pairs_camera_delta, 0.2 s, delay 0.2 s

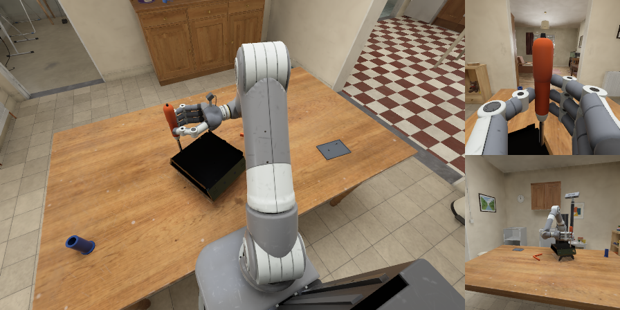R -205 -105 707, -90 32 -29, -43 -69 58, 22, tips 0 -24 175, 30 21 178, 0 21 178, -30 22 178. Base. Camera 775, 0 -62 -79

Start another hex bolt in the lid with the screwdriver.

position x=-7 y=+5 z=+3 grip=-15 thumb thumb_x=+0 thumb_y=+23 thumb_z=-9 index index_x=+0 index_y=-13 index_z=-5 middle middle_x=+0 middle_y=-12 middle_z=-4 ring ring_x=+0 ring_y=-12 ring_z=-4 | base forward=+0 left=+0 turn_left=+0.0
